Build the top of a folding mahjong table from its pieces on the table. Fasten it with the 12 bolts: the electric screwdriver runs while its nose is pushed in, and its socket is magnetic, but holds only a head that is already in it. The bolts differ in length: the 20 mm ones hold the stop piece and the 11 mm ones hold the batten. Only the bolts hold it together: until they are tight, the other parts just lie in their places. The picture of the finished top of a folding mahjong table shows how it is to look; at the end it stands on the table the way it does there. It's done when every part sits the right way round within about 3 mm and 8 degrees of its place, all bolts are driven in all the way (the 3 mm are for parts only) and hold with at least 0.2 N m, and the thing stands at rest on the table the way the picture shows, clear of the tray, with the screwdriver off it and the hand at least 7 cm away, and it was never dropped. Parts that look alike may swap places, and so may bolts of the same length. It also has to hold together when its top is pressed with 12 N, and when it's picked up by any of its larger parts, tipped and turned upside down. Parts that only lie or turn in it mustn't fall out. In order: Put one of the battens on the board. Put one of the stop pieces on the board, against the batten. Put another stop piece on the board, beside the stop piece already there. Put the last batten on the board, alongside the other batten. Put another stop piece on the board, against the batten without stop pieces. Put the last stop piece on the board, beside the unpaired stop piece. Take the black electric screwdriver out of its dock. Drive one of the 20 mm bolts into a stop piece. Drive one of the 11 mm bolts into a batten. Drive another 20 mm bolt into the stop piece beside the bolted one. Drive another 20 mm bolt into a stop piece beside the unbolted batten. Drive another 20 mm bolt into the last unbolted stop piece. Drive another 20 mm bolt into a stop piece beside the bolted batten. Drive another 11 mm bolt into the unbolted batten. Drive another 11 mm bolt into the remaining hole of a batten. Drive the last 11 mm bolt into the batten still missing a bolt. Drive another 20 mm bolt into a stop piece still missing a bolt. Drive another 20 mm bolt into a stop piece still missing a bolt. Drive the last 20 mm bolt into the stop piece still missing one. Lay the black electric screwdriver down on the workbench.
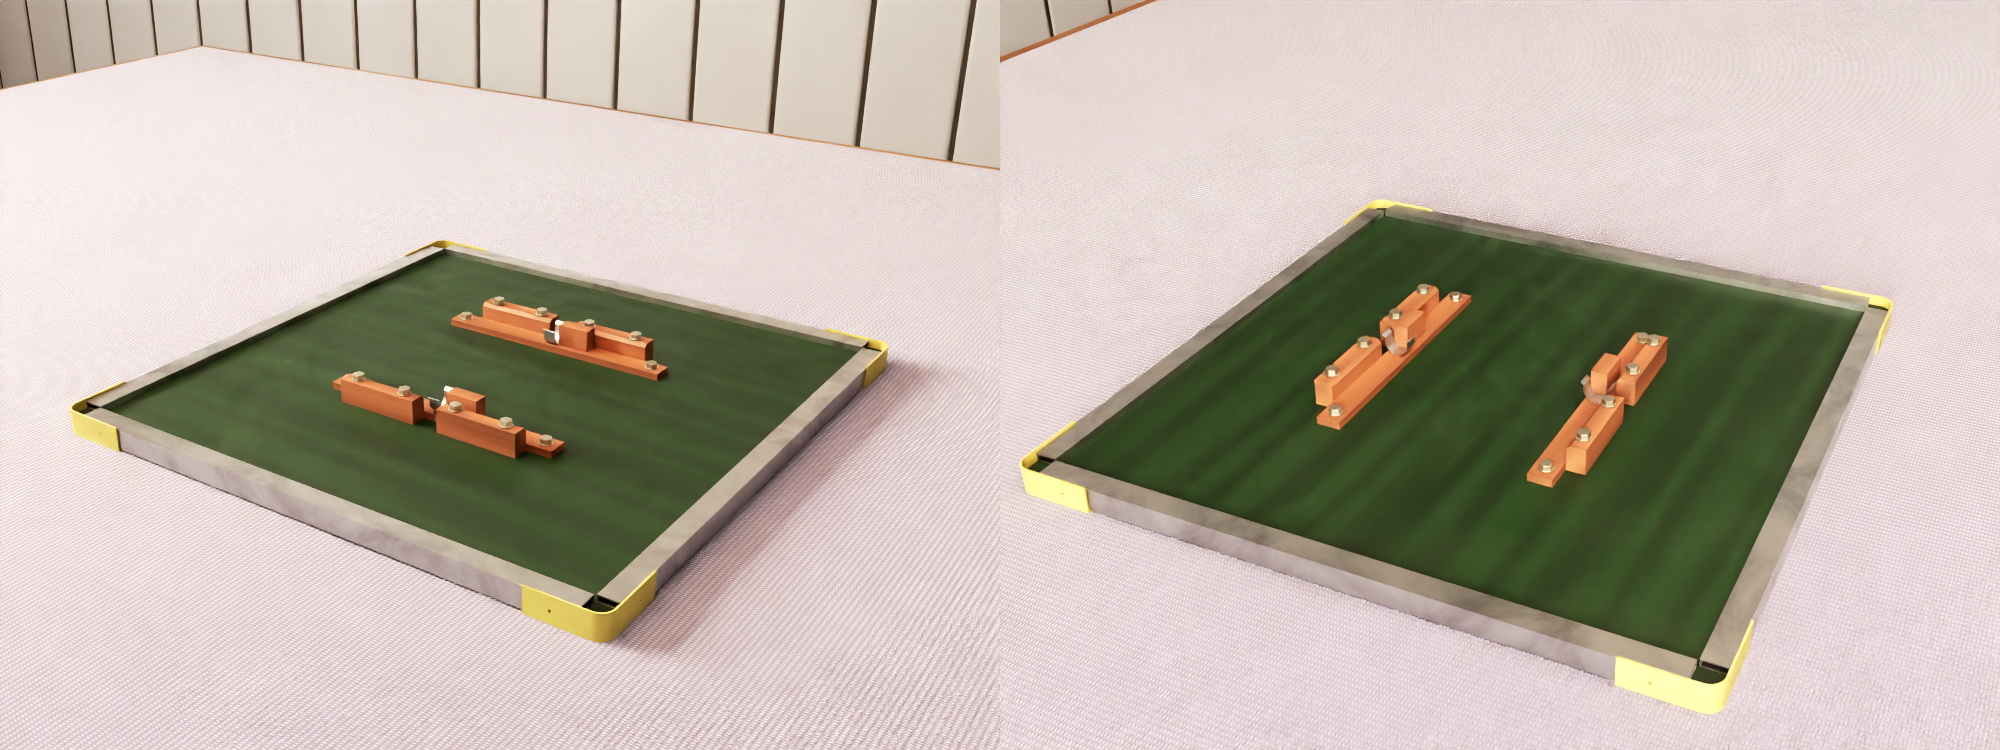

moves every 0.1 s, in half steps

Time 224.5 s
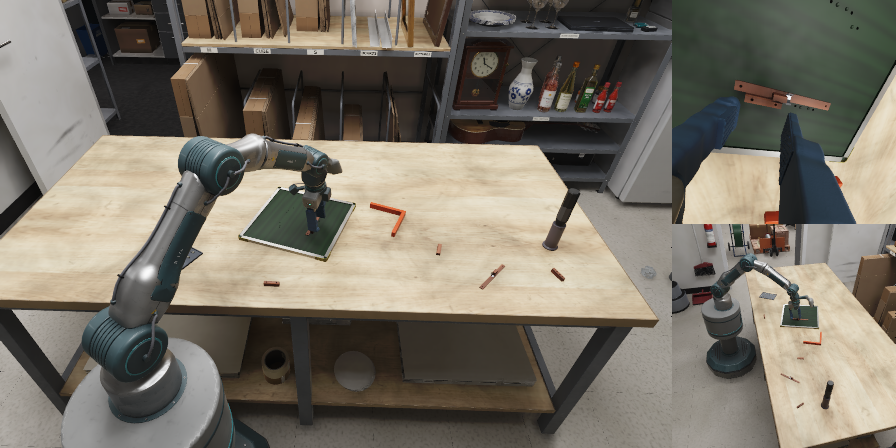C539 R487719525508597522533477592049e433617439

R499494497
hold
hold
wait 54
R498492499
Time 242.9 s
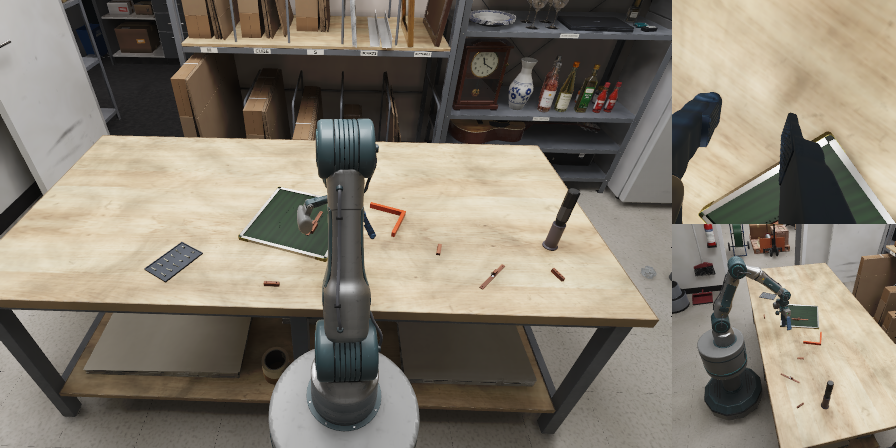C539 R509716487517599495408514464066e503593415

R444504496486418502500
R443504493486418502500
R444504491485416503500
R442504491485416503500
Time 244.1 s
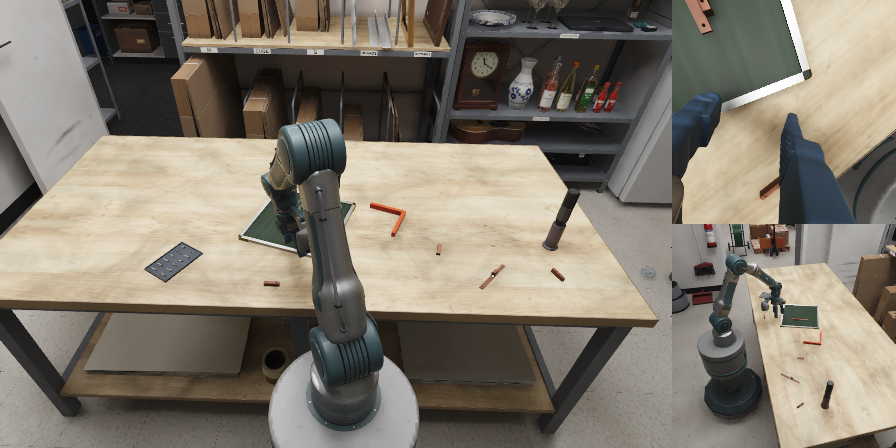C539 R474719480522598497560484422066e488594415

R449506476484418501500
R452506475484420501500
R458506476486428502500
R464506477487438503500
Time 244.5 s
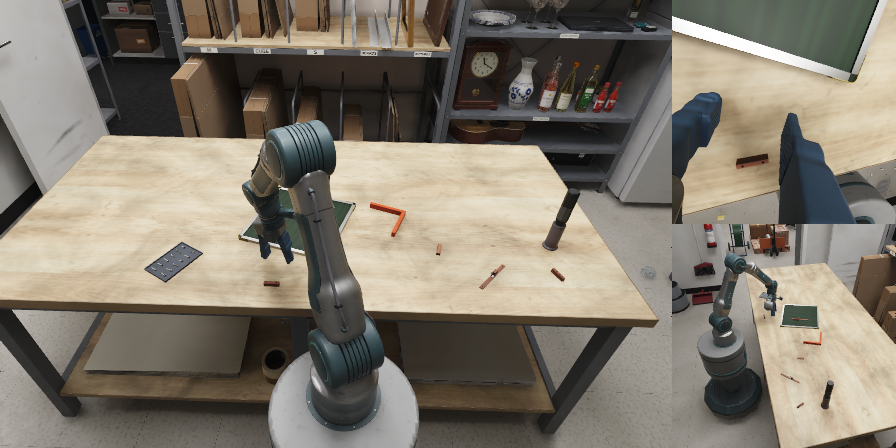C539 R464721475523597498592478468066e483595414

R472504479490452502500
R480504483493462501500
R488506485496476500500
R496508487497488501500
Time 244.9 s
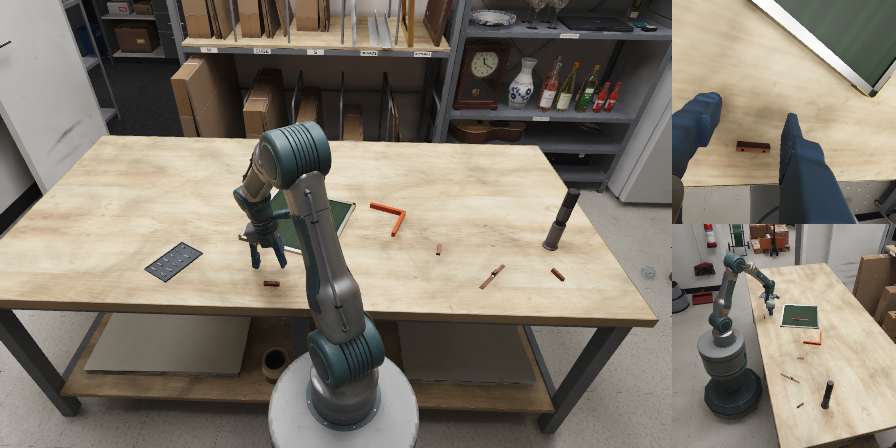C539 R460723472524597499597476493066e481595413

R500506491
R502502496500498500500
hold
hold
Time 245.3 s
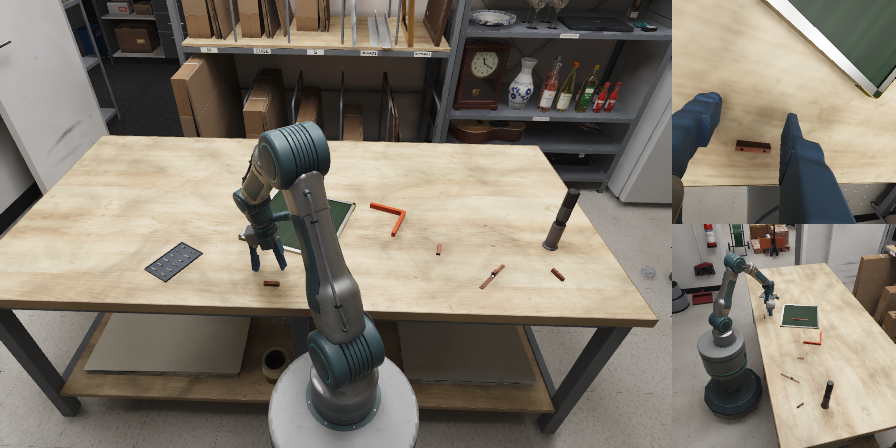C539 R460724472524597499597476495066e480595413

hold
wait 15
R502496492500500500486
R501494480
R500494469
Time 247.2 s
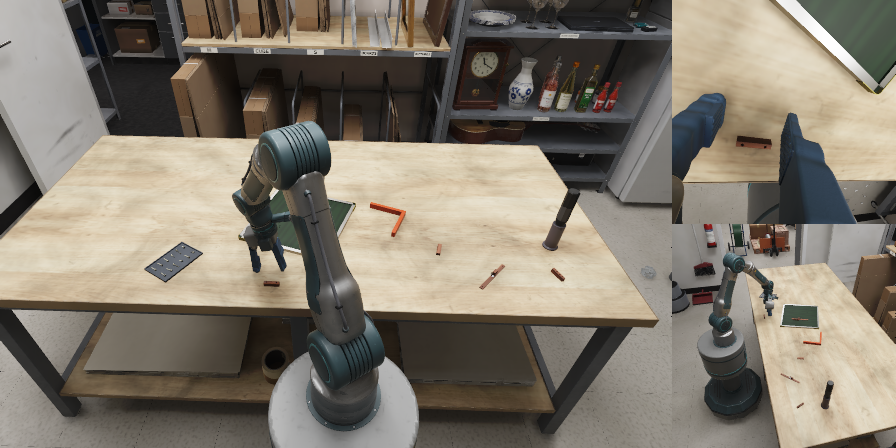C539 R460723469524597499597476495050e481595412

R502498461
R501502462
R501508471
R500512482
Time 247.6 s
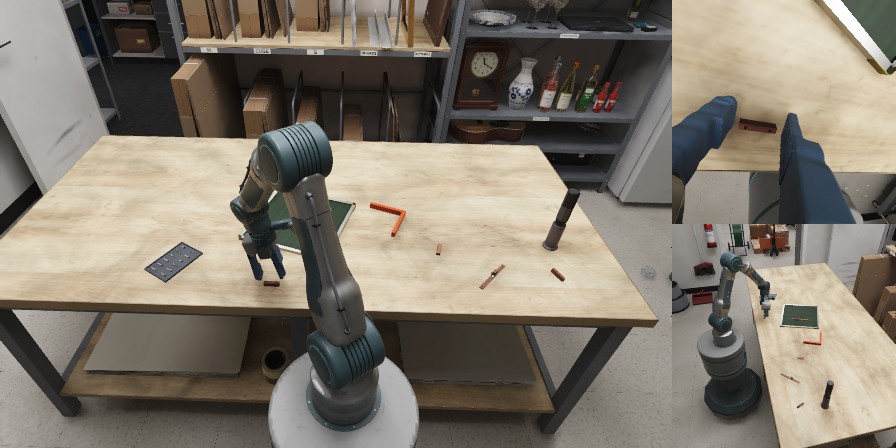C539 R460725463524597499597476494052e481593408

R501512489
R500508496
hold
hold
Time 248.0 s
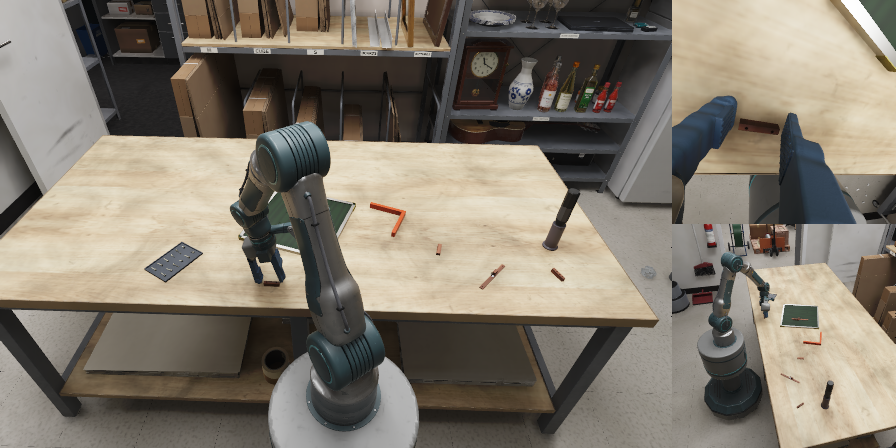C539 R459727462524597499597476495052e480594409

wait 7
R503498499
R503502499
R503504499
hold
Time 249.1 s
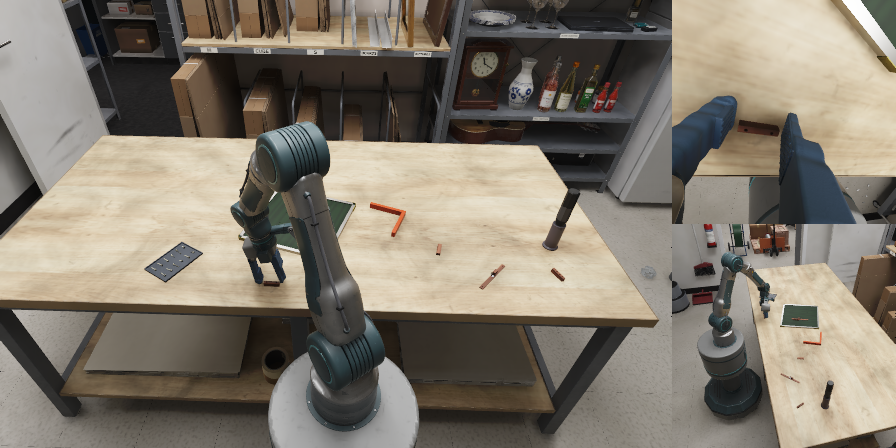C539 R460727462524597499597476495052e480594410

R504500497
hold
R503500499500500500487
hold
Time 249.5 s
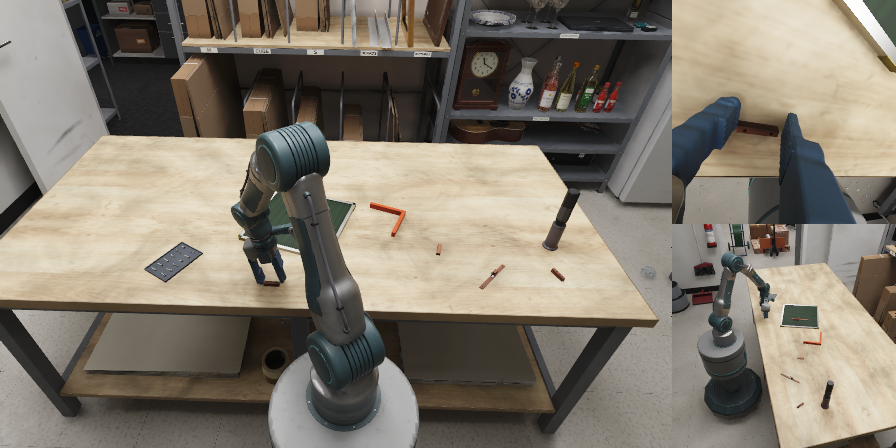C539 R460728462524597499597476495045e480594410

R501498498
hold
R501492498
R501480498500500500493
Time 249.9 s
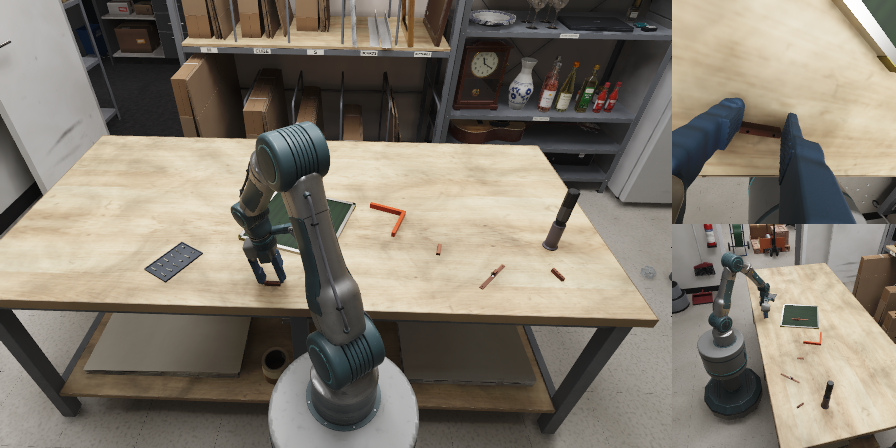C539 R460727462524597498597476495045e480594410

R501472498
R501472498
R501478498
hold
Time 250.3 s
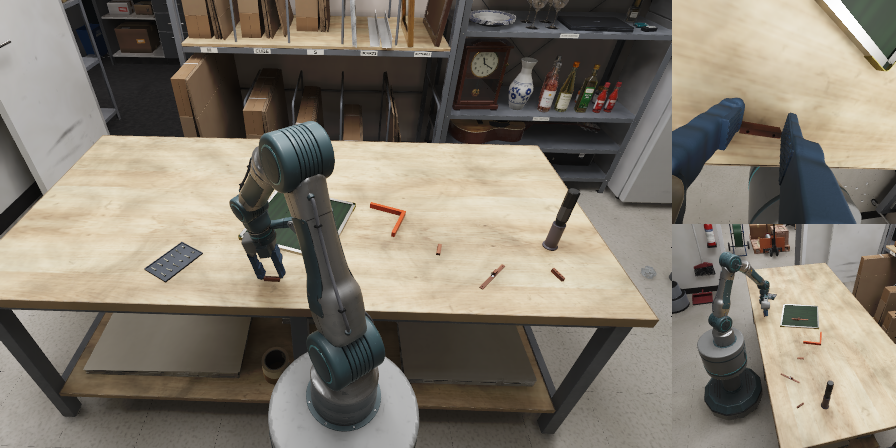C539 R460722462524597499597476495045e482592407

hold
R503498499
hold
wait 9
R502488501500502500500
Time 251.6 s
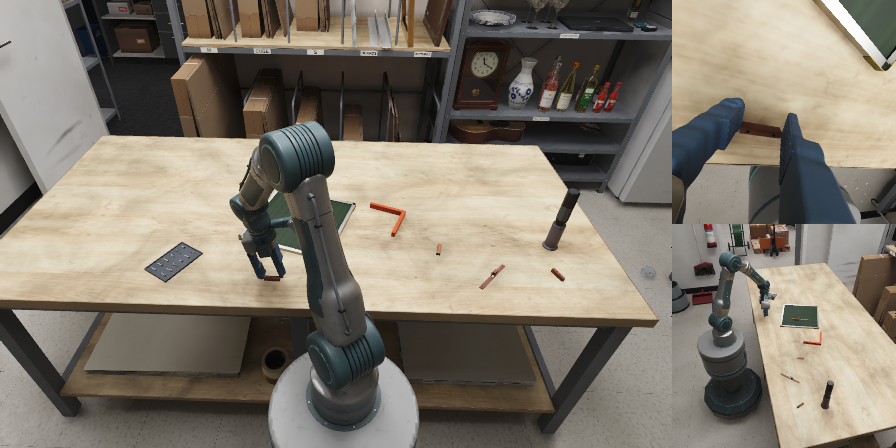C539 R460722462524597498597476494045e482592407

R504476505500506500500
R513470514501518503500
R519472523501532503500
R526474536500544500500
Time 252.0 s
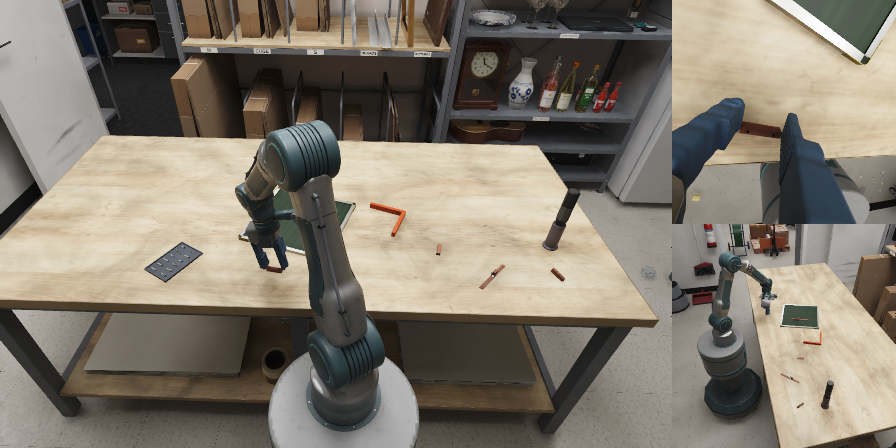C539 R462716466522597495595477478045e485591406

R529478544498554499500
R533480555500558500500
R535480563500558500500
R540482572500558500500
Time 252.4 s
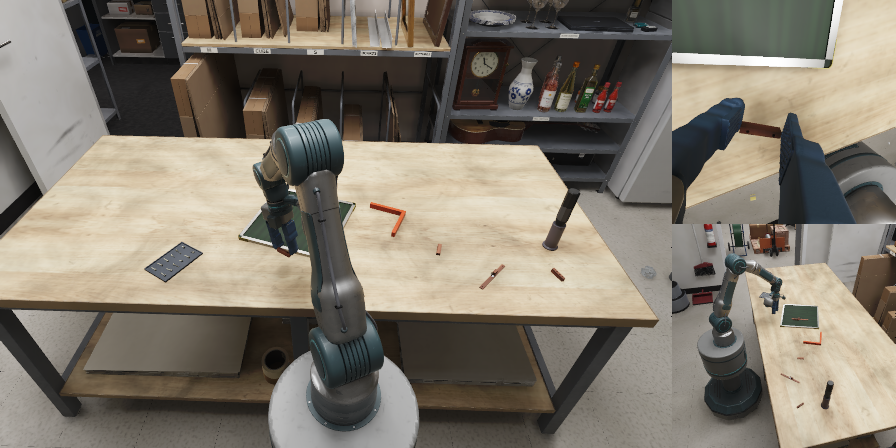C539 R468713477519597487580477445045e487594414

R544484581501558498500
R546486586501558498500
R544488590502556501500
R542492593502556501500
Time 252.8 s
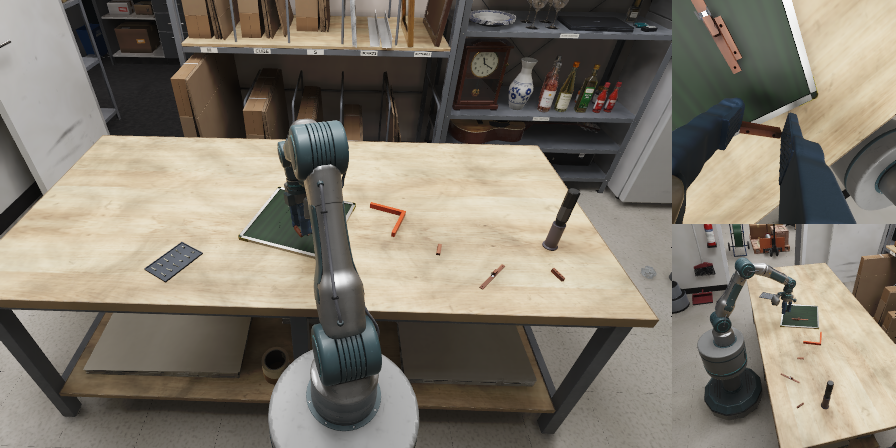C539 R478710497511597479546477414045e491600427

R540496593503556499500
R536502588503558499500
R531506579503558499500
R527510570502558501500
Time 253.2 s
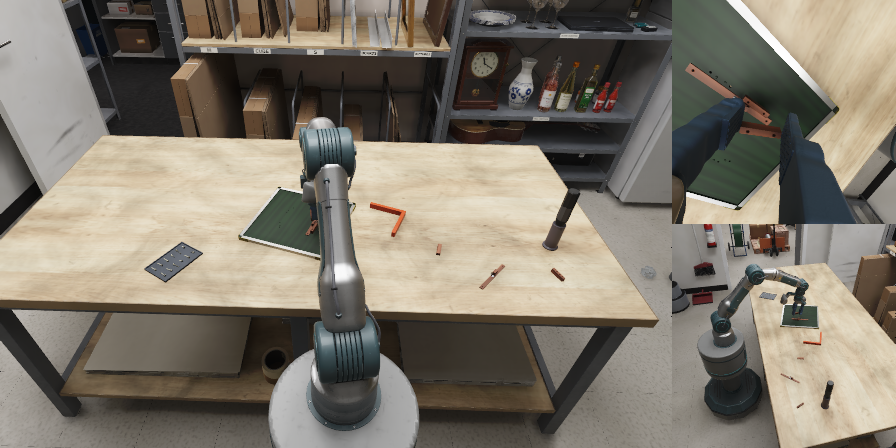C539 R485711515502597477506477403045e495610441

R520512562502556501500
R517516554502550501500
R512522547503544499500
R508528533502530501500
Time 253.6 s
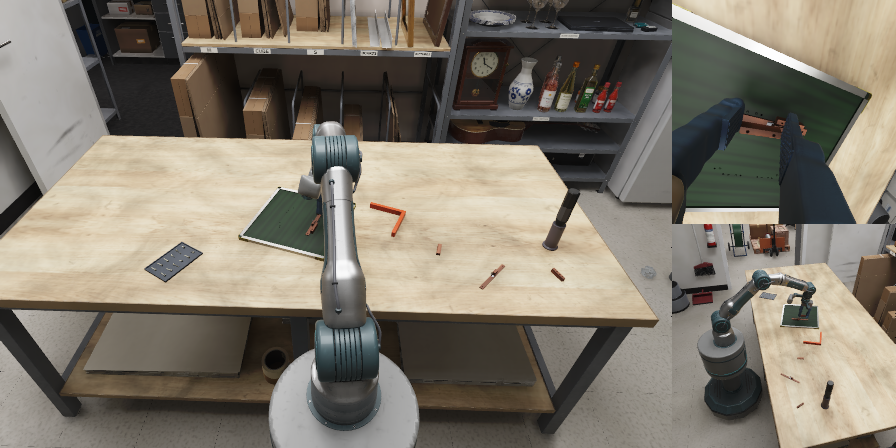C539 R488716527495597478471477407045e499619450

R506532519502514501500
R504528509
R502520501
R499510497
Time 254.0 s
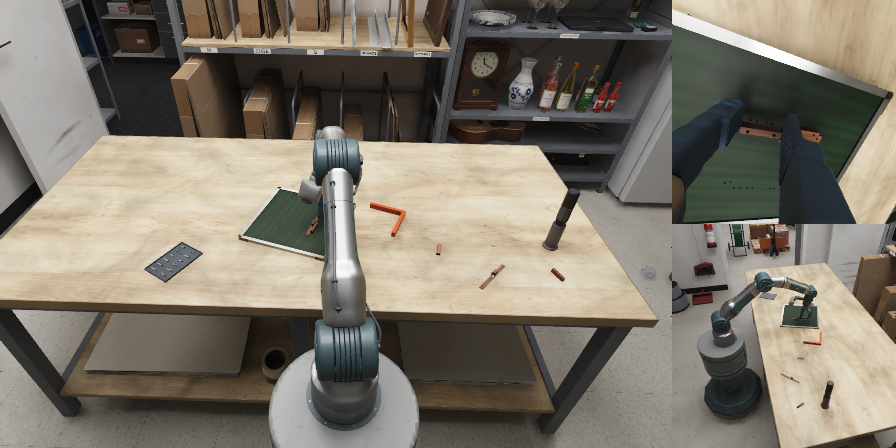C539 R489721529493597479469478408045e499623453

hold
R501498498
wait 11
R500500496
R498506495
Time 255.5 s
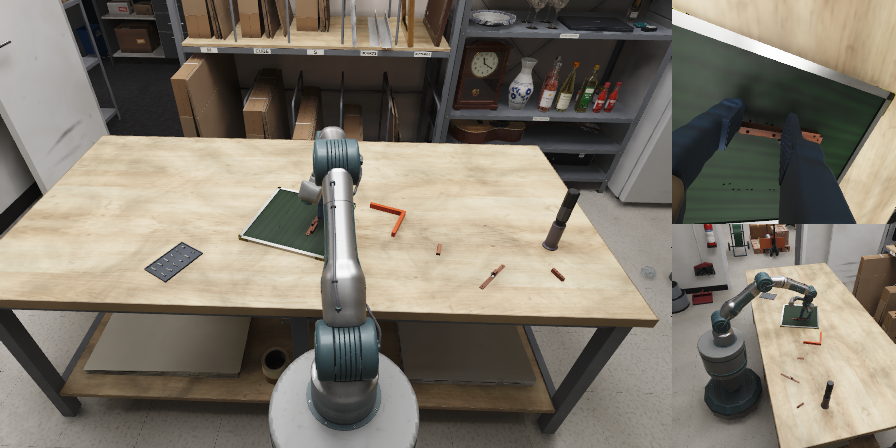C539 R489722528493598479469478408045e499623454

R498508495
R499510497
R501508498
R501506498
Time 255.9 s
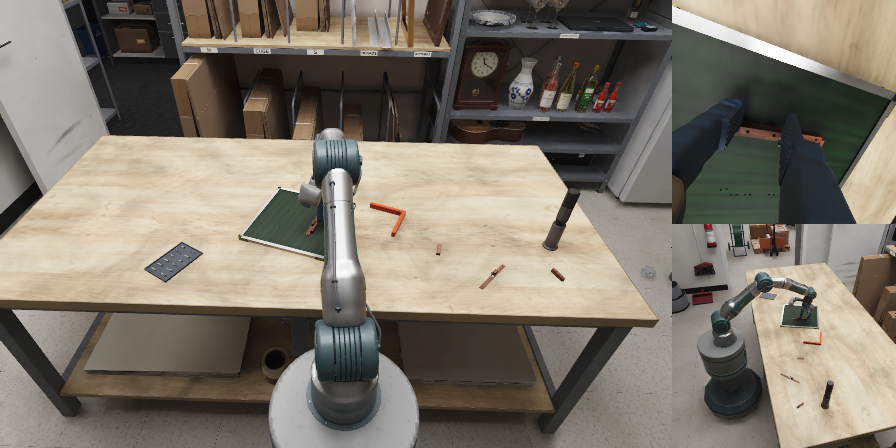C539 R489724528493597479469478408045e499624454

R501502498
R501500498
R500500500
R498500499
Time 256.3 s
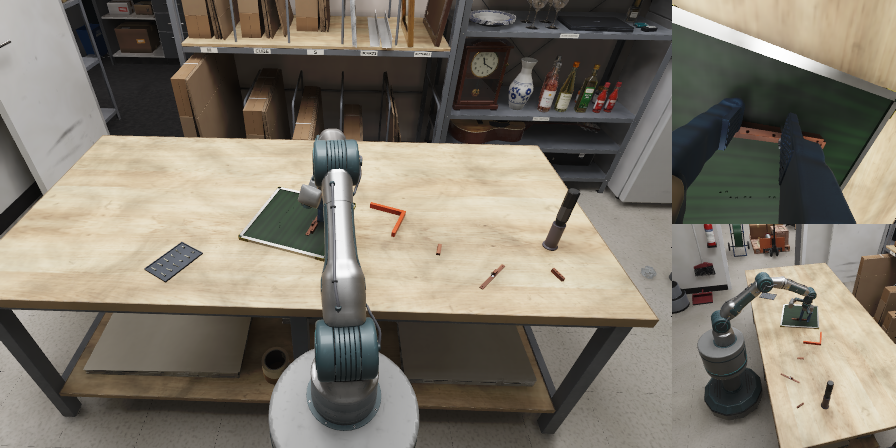C539 R489725528493598479469478408045e499624454

R496500498
hold
R501500498
hold
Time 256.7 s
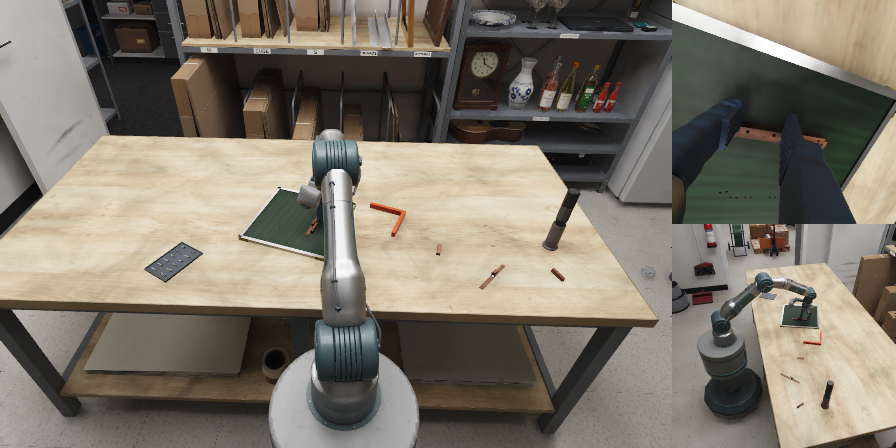C539 R488726528493598479469478408045e499624454

R501500498
hold
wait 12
R501498498500502500515
R501498498500502500505
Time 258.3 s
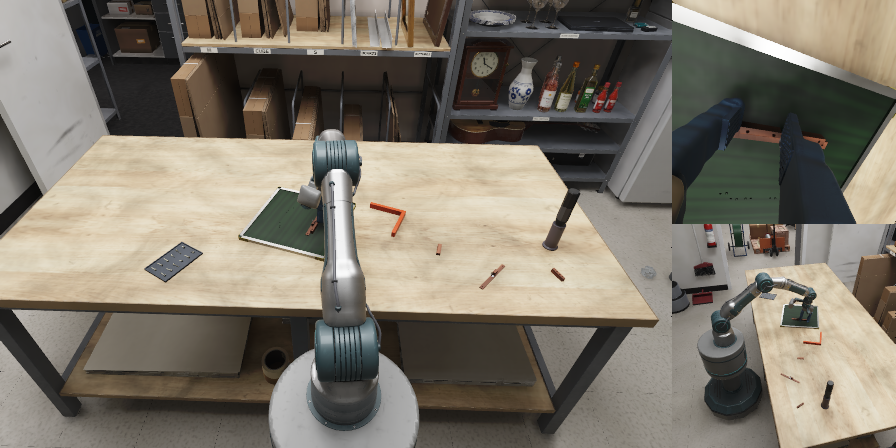C539 R488726528493597479468478408045e499624455

hold
hold
hold
R501496498
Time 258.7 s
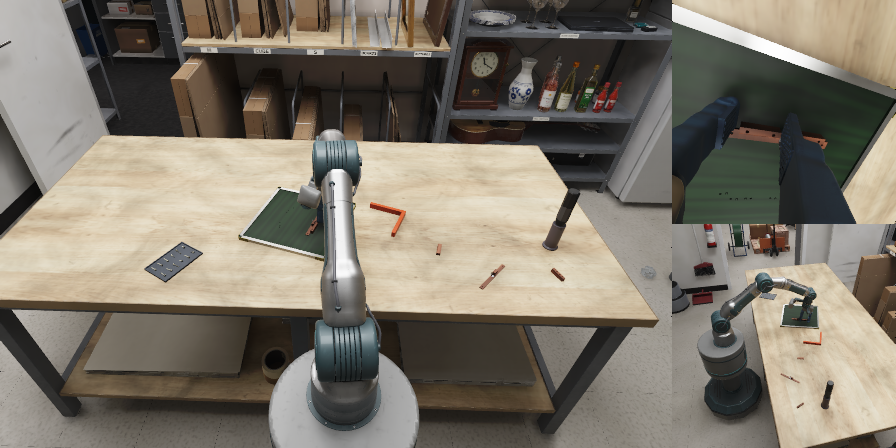C539 R488726528493597479468478408050e499624455

R501494498
R499484497
R499470497
R499464497
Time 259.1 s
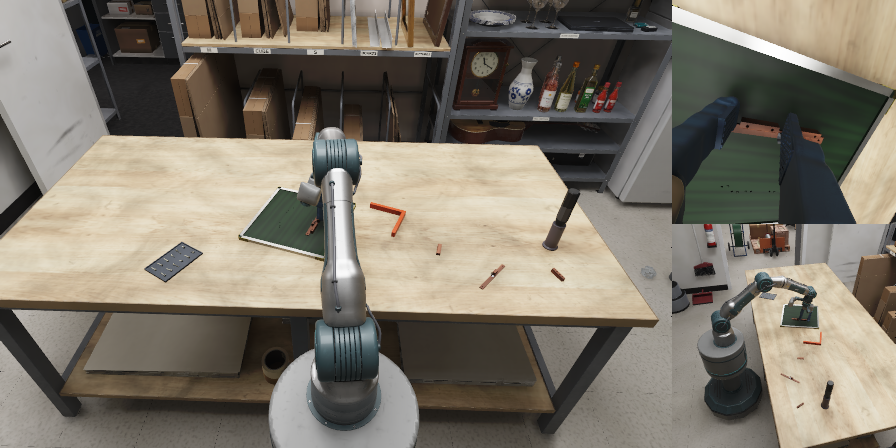C539 R488722528493597479468478408050e499623454

R501468498
R501480498
hold
hold
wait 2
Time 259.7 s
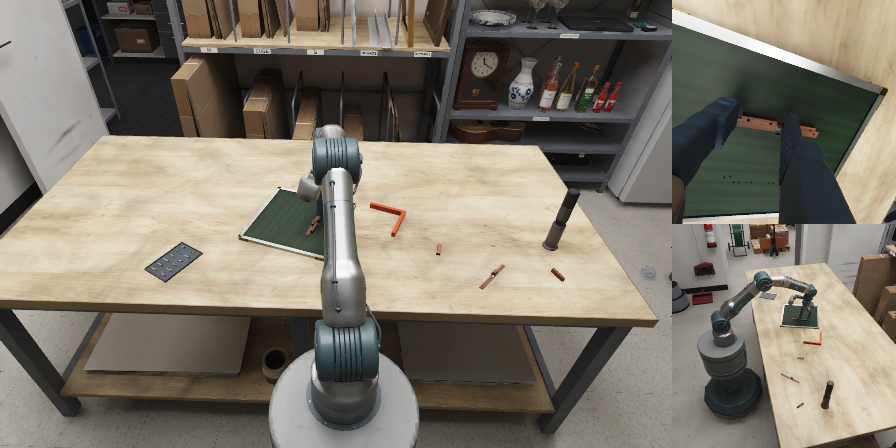C539 R488719528493597479468478408050e499622453

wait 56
R502490496
R507476495
R525472486500502500500
R547478474503506499490
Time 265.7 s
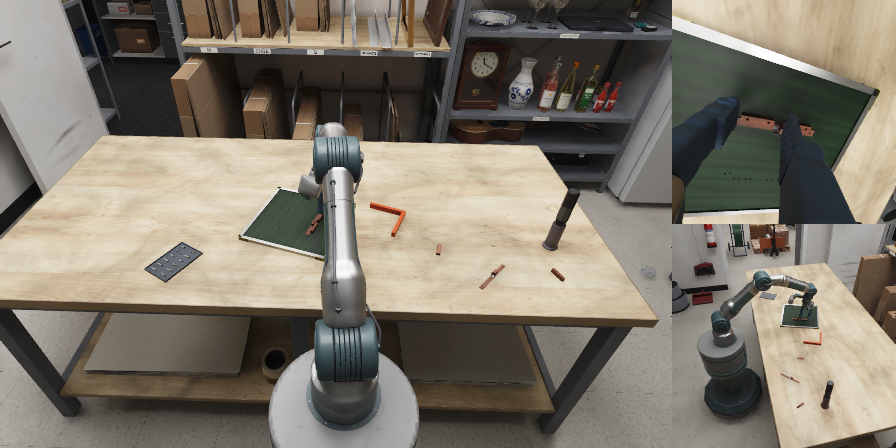C539 R490716527493597479468478408050e500620451

R569488466503510499500
R584492460500514500500
R590498456500514500500
R593500455501512498500
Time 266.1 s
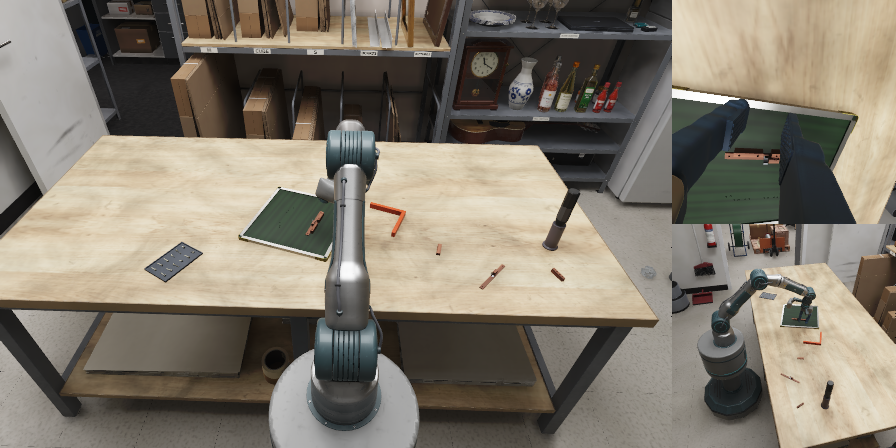C539 R507715519491598481459479411040e508613444

R594498456501510498500
R598498458501510498500
R596498457501508498500
R593498455499508497500
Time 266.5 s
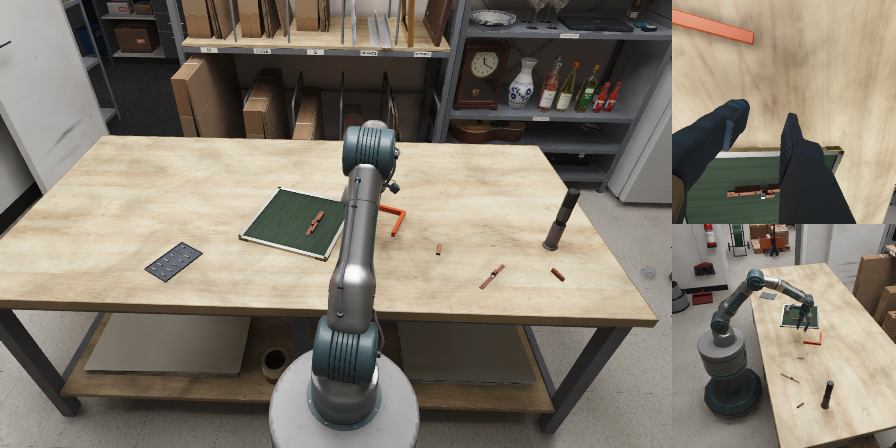C539 R527715511490598482453480414040e517608438

R590498456498508499500
R591500459500508500500
R592500457501508498500
R593500455501506498500
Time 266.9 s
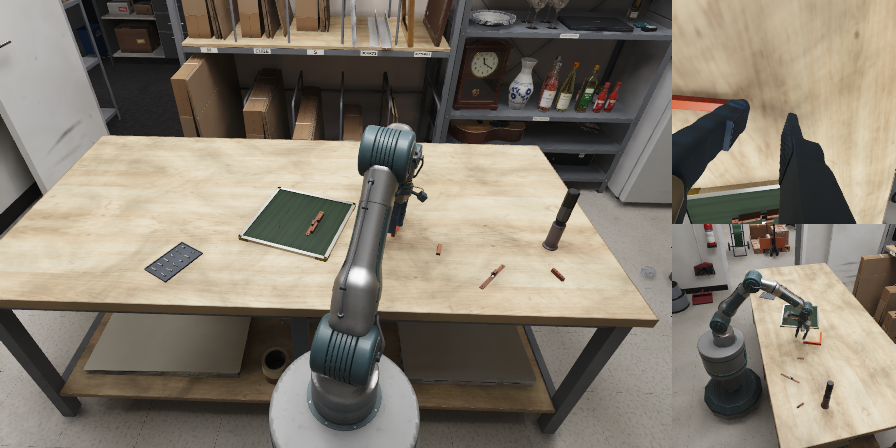C539 R544715503489598483449480417040e526606433

R593500455499506497500
R593502455499508497500
R590502456499508497500
R590500456501508498500
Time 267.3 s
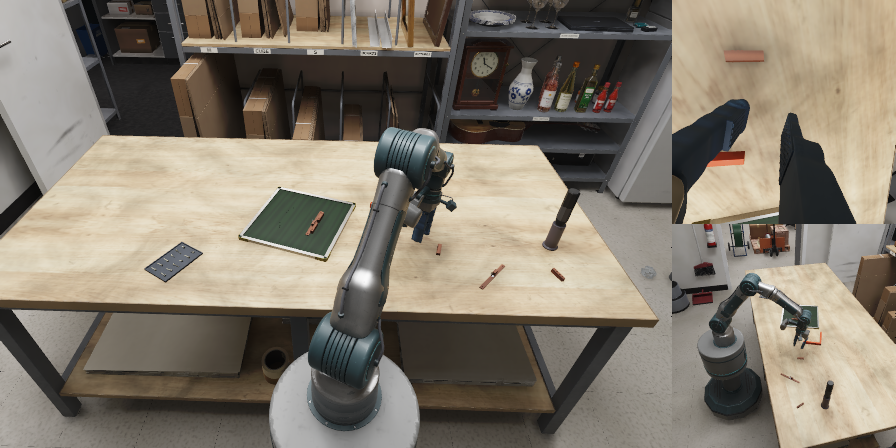C539 R566716493489598484444480420040e534606429

R592500457501508498500
R593498455501508498500
R594498456499508497500
R595500459499510497500
